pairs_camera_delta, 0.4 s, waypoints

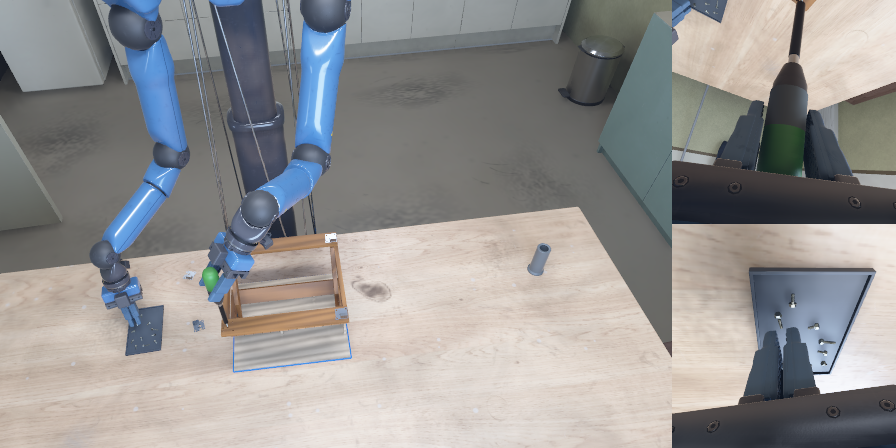R -568 270 1473, 14 85 51, 93 -29 22, 8. L -272 141 1139, -53 78 35, 54 62 -57, 39. Base. Camera 2051, -3 -67 -74

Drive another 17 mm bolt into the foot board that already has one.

R: position x=+0 y=+5 z=+4 rotation rx=+0.0 ry=+0.1 rz=+0.3 grip=+1 | L: position x=+0 y=-1 z=-1 rotation rx=+0.0 ry=+0.3 rz=+0.4 grip=-10 | base forward=+0 left=+0 turn_left=+0.0
